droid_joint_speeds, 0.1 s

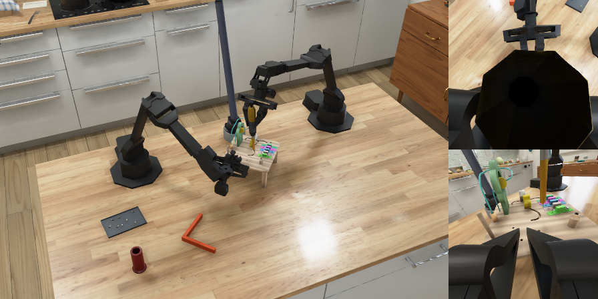R joints 32 25 101 66 87 56, 285 -106 123, -65 67 -36, 73 68 -7, 9. L joints 71 24 53 -9 78 16, 271 -42 259, 28 -34 -90, -81 -59 -3, 28. Camera 1589 -671 1310, -73 28 -63, 37 93 -1

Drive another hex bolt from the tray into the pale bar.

[-0.37, -0.59, 0.57, -0.49, -0.30, 0.22, 0.86, -0.19, -0.16, 0.27, 0.36, -0.15, -0.65, 0.66]
